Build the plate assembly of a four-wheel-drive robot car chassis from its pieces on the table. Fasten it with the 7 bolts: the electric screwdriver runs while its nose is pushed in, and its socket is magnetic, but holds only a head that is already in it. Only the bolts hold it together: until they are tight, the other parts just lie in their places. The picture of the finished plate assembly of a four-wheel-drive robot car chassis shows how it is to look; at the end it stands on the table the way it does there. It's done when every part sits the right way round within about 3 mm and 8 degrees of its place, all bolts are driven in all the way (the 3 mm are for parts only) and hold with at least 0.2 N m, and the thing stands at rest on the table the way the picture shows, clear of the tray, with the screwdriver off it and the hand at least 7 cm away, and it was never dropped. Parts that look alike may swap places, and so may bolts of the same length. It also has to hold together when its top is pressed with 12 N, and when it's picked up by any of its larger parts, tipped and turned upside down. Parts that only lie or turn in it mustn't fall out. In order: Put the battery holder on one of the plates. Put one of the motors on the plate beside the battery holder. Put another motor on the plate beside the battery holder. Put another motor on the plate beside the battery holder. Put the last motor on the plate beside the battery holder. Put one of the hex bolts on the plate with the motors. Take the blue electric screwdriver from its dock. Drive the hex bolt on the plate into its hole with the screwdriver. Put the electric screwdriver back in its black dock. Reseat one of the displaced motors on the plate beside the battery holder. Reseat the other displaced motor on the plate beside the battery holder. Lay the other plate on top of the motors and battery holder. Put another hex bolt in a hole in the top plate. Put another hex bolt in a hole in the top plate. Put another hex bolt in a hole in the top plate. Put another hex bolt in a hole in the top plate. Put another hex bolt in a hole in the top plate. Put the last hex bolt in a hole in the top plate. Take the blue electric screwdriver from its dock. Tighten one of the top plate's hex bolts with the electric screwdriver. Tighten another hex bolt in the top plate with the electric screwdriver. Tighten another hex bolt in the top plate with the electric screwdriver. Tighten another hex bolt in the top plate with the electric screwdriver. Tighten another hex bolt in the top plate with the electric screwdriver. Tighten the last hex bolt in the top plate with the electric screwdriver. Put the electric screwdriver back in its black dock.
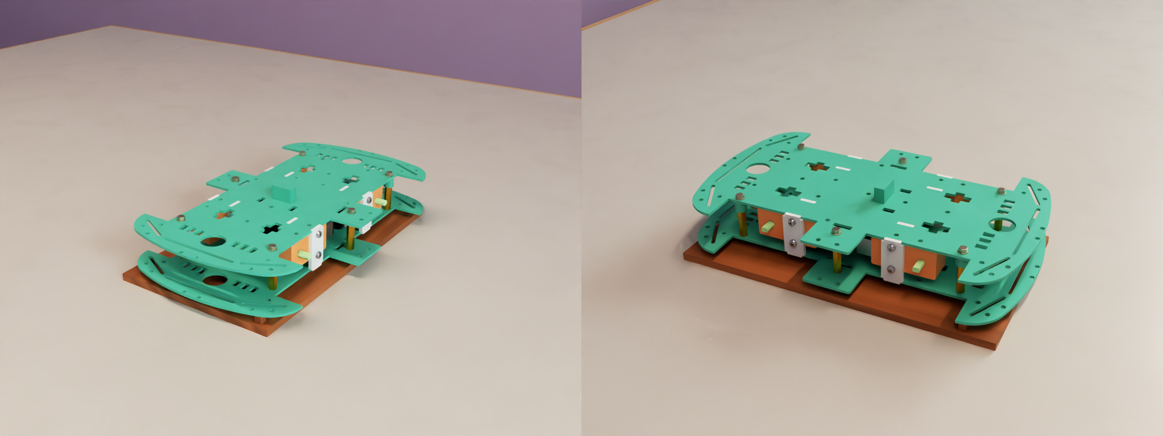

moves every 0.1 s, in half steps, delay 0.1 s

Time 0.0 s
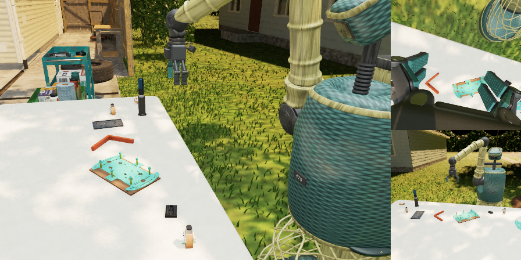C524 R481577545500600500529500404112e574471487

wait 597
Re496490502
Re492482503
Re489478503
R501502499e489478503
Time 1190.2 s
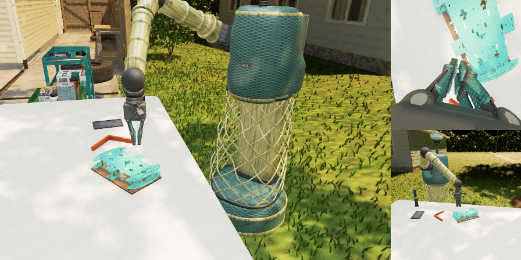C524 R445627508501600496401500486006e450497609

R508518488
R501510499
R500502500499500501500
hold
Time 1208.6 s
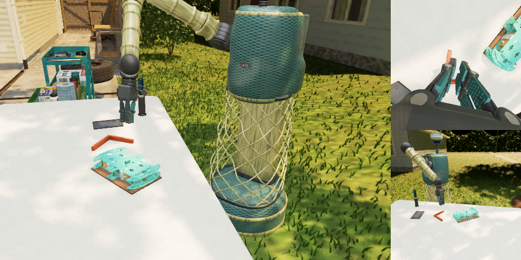C524 R424621553492598480472478407010e428485656

R471496555499464510500
R474498555499464510500
R476502556498464511500
R474504555498464511500e486502560
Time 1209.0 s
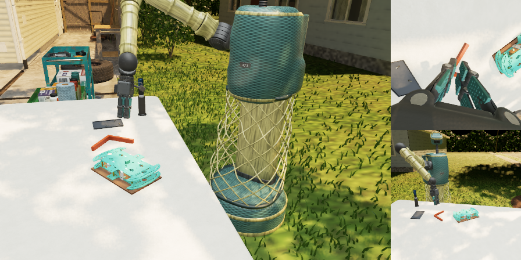C524 R419621566490597476500476403010e423487671

R473504556499464513500
R476502556499466513500
R477504558501466511500
R476504556502464513500
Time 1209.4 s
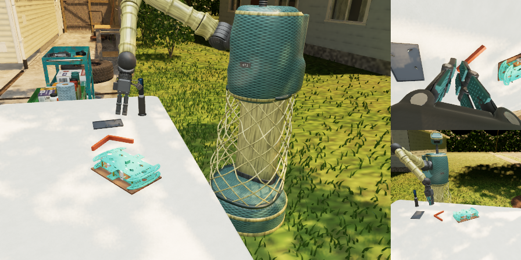C524 R413622578489595472527476407010e420488685

R477504555501464514500
R480504555501466514500
R480504555501466514500
R477504555501466514500
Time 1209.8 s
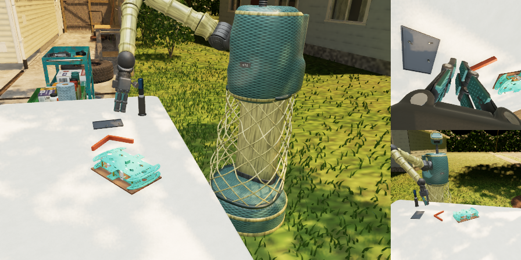C524 R408623590487594469553480418010e419490699

R477506555501466514500
R474508555501466514500
R473506554499466516500
R474506555501466517500
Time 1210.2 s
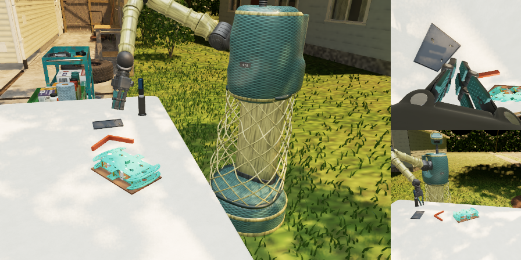C524 R403624602485592465574487434010e419494714

R476508553502466515500
R475514551502468515500
R479520543501472514500
R486524536501478511500
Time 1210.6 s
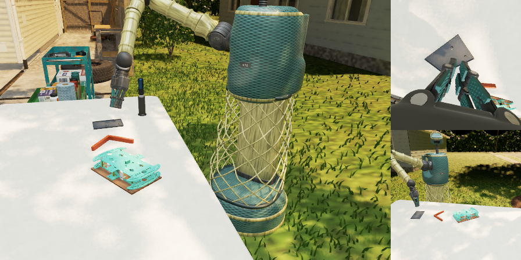C524 R398628613484591461589496454010e420496725

R491524524502486507500
R495520512502494504500
R499514504
Re499510504
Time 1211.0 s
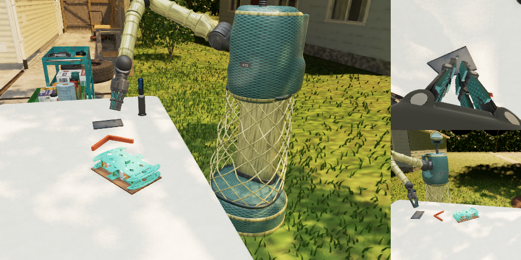C524 R396632616483591461592500460010e420498726

R501500501500500500500
hold
hold
R501498499
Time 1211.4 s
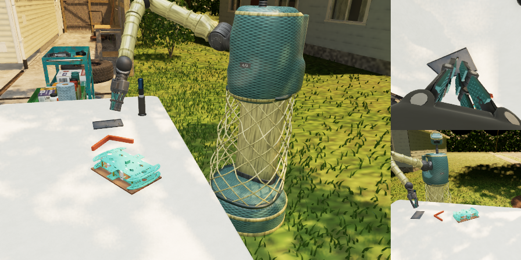C524 R396632616483591461592500460010e420499727

hold
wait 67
R500502497
R500506494
R497512489
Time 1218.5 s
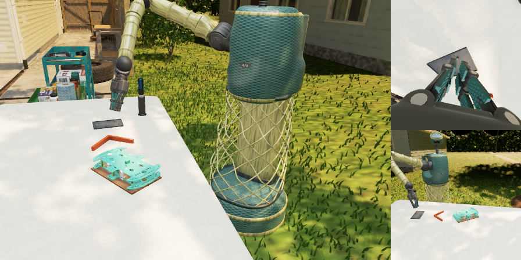C524 R396633616483591461592500460010e420500726

R492520482
R490528475
R493534475
R496532480
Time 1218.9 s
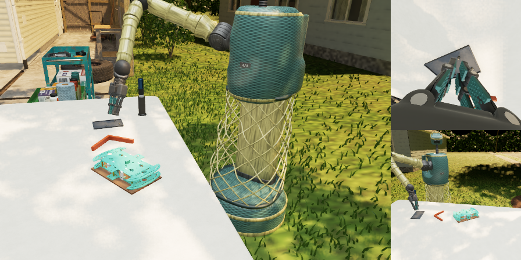C524 R394639611483591461592500460010e417503720

R497526489e488524486
R497518494
R500512497
R501506499
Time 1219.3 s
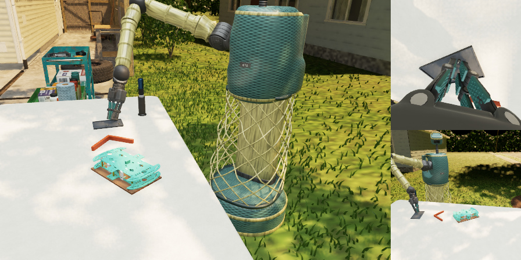C524 R393643610483591461592500460010e415506717

R501504501
hold
hold
R501502501500500500495
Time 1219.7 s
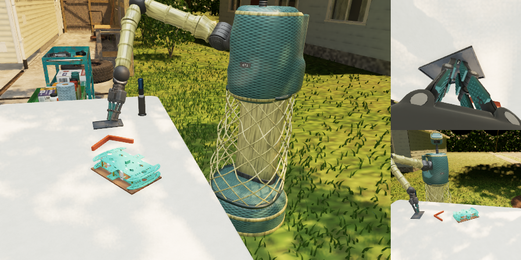C524 R393644609483591461592500460010e415507717

R501502501500500500495
R500502500500500500493
R500502500
hold
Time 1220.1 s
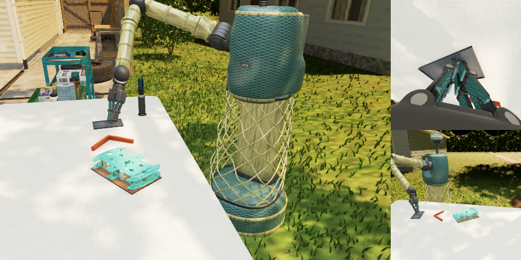C524 R393644610483590461592500460006e415507717

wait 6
R500498500
R500492500501504501500
R500488500500512500500
R501486501500522500500
R500492503500528500500e498524523
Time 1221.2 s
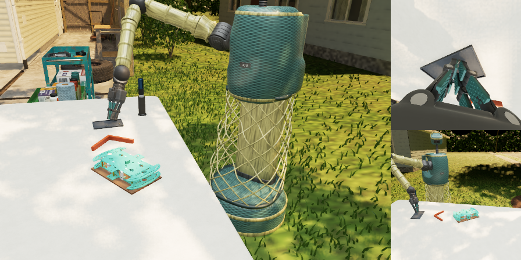C524 R393642610481591462589500455006e415508719

R499496501500534500500
R497498503500536500500
R499496501501536501500
R501496501501538501500e493520499
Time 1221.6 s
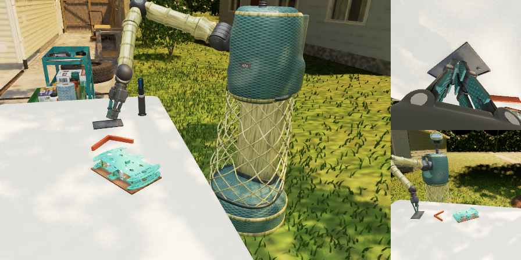C524 R392641610472591468575500434006e414512721

R501496501499538501500
R500500503499536501500
R499500504500536500500
R500498503500536500500
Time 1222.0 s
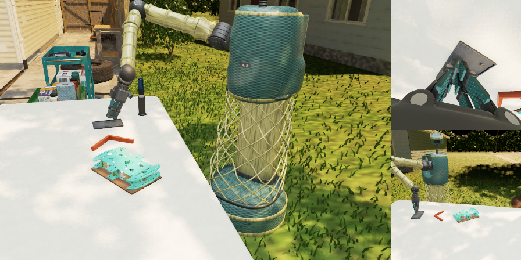C524 R392641611464590477554500416006e413515719

R500498503500536500500
R500498503500538500500
R499500501501538499500
R499500501501536501500
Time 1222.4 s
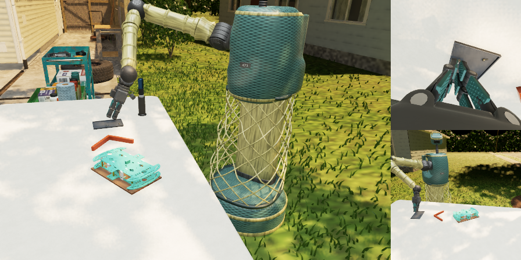C524 R392641612459591487528500404006e412514713

R500500503501536501500e496502472
R502500504500536500500
R500500506500536500500
R500498503500536500500
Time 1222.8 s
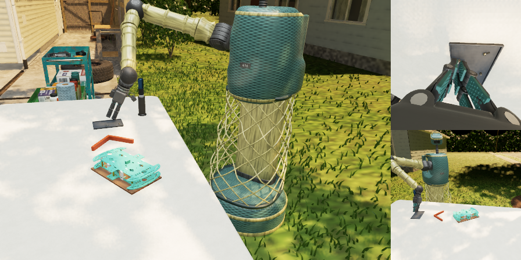C524 R392641613457590499502500400006e411514707

R500498503500536500500
R500500503500536500500
R502502504500536500500
R500500503500538500500
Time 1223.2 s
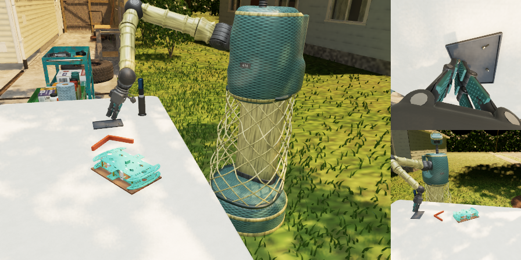C524 R391641614459590510475500403006e411514701

R502500504501538499500
R503502503501532499500
R501504501501528501500
R501508501500518500500
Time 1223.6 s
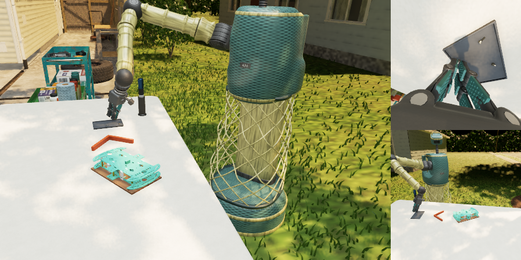C524 R391642614463591521451500413006e410514695

R501510501500510500500
R500508500
hold
R501502499
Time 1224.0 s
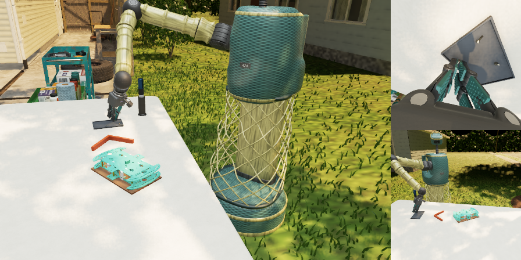C524 R391644614465591524445500417006e410515694

hold
hold
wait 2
R501502501500500500514
R501502501500500500505
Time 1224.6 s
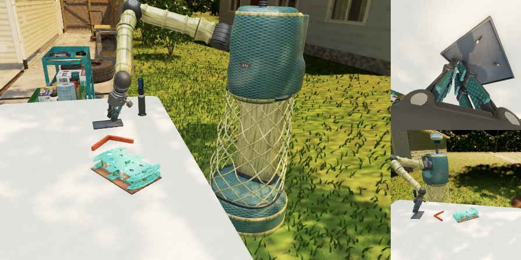C524 R391644614465591524445500417006e410515694

R500502500
hold
hold
hold
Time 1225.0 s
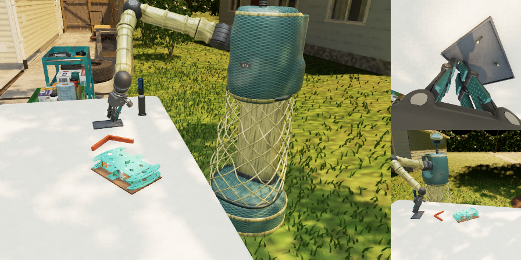C524 R392644614465591524445500417011e410515694

hold
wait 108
R500498500
R499492501501500501497e499502507
R500476500502500504500
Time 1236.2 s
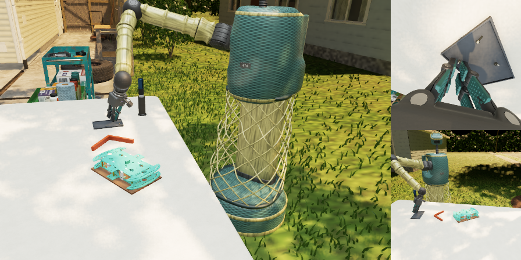C524 R391643615465591524445500417011e410515694

R503458500503500508504
R510444495509500514500
R519436491517502520500
R522444485520502526500
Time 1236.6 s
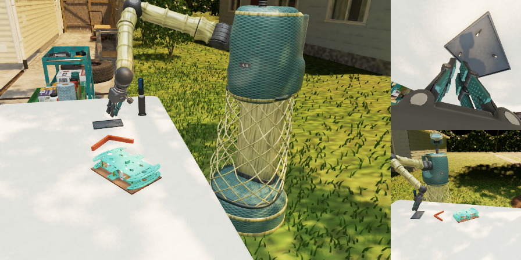C524 R392636615460588526445500417011e411511694

R521462486520502529500
R519478488520502529500
R519490485520502529500
R519500482521500530500e519500393
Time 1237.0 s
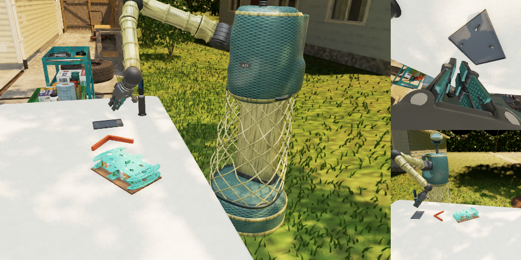C524 R397627612442572539444500417011e416502672

R520504483520500529500
R518510489517502523500
R514516494511502518500
R508518497506500511500
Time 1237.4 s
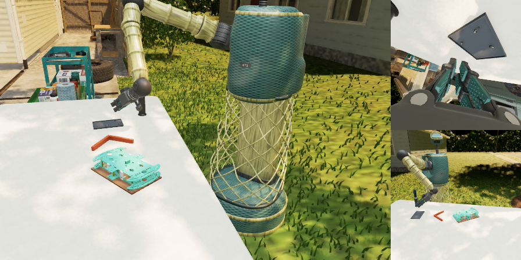C524 R400628609431554548443500418011e420505653

R501516499503500506500
R500512500501500501500
hold
hold
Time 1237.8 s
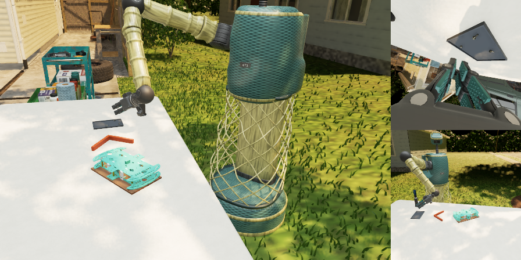C524 R401631608429550549443500418011e420507649

hold
hold
R500500500
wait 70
R500500500
R496508502
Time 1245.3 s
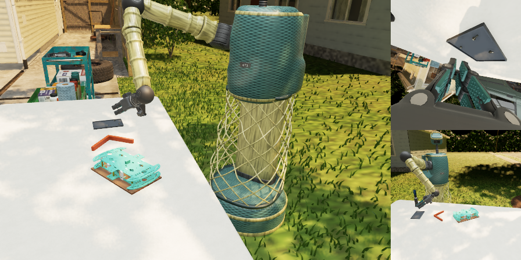C524 R401632608429550549443500418011e420507650

R489518506
R479530514
R474538520
R478538518
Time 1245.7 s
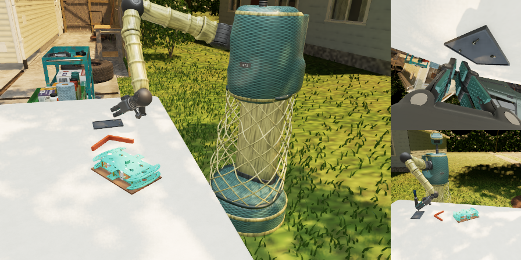C524 R396638611429550550443500418011e419511650

R484532512
R495520506
R500510500
hold
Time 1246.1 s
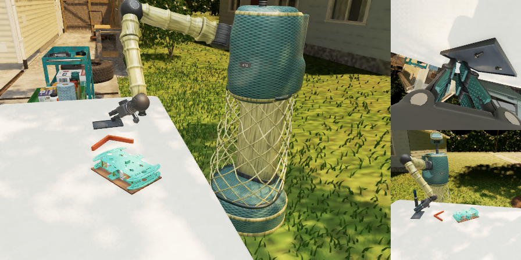C524 R394643612429550549443500418011e418514649

R503502500
R501502501500500500489
R503498500
R500502500
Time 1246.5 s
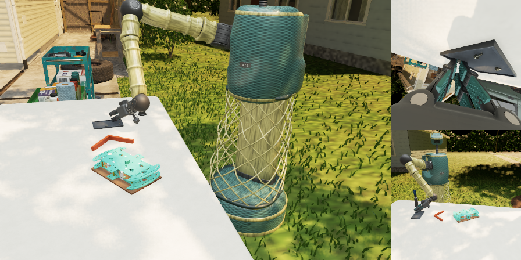C524 R395643612429550549443500418006e418514649

R500502500
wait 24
R500500500
R500496500
R500486500
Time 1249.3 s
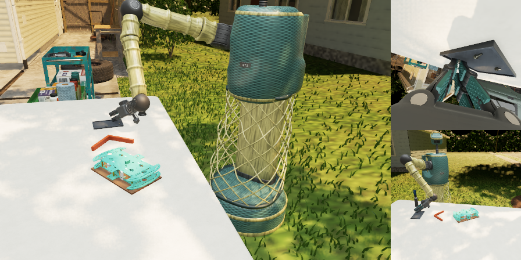C524 R394642612429550549443500418006e418514649

R501468499
R501448499e500468524
R501430501
R500420503
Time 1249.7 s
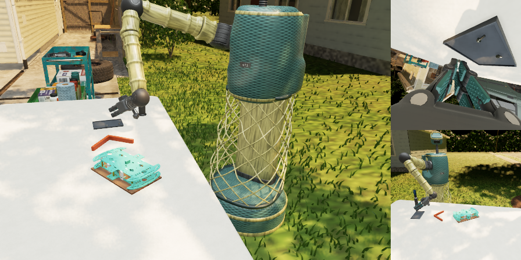C524 R395635612429550549443500418006e418510652

R503418500
R504422498
R503428497e510460531
R500442497
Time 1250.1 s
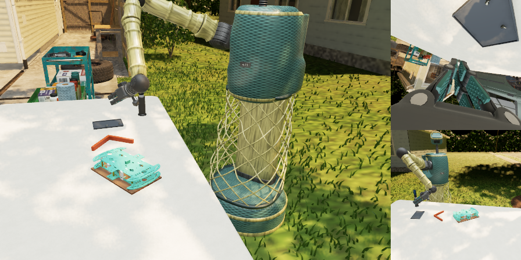C524 R395616612429550549443500418006e420496662

R499460499
R500476500
hold
hold
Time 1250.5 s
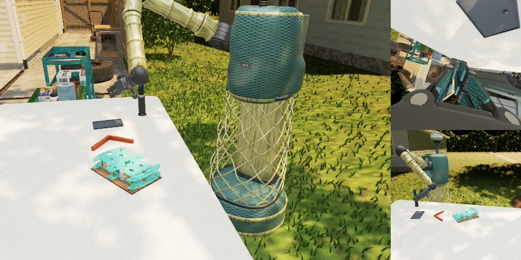C524 R395610612429550549443500418006e421493664

hold
hold
R501498499
hold
hold
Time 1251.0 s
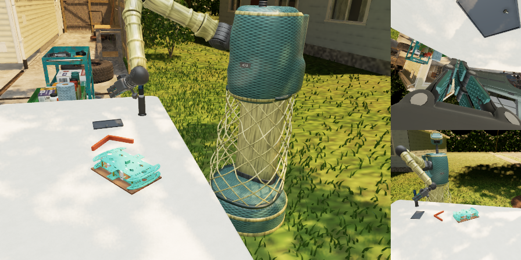C524 R395610612429550549443500418006e421493664

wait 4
R500500497500498500500
R498502490500496500500
R495504482499492499500
R492504473498490496500
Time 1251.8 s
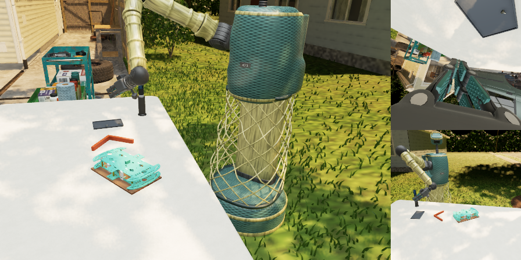C524 R394611610427550547446500416006e422493663

R489504468498486496500e505494488
R488506459497482497500
R489506452496480496500
R488506445497478494500e509494484
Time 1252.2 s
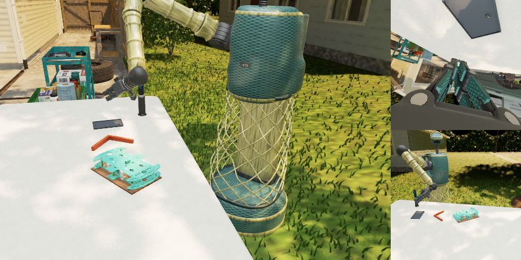C524 R391612602424553538456500410006e422492660

R487506440497474492500
R488504433497470492500e509490484
R490504428497468492500
R491504424497466492500e511490483
